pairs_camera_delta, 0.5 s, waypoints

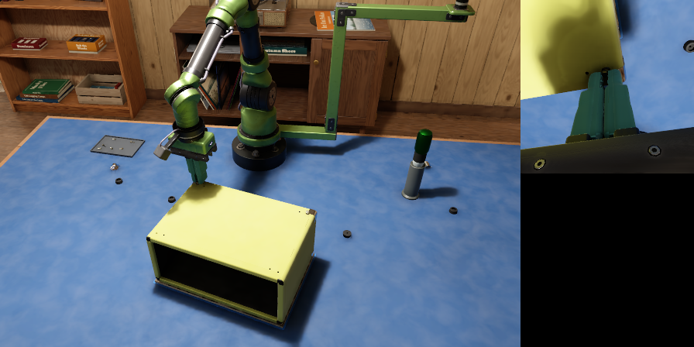R -145 6 1060, 7 75 66, -91 -22 35, 5. Camera 814, -1 -79 -61

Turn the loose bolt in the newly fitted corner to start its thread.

position x=+1 y=-2 z=-2 rotation rx=+0.1 ry=+5.2 rz=+4.0 grip=-5
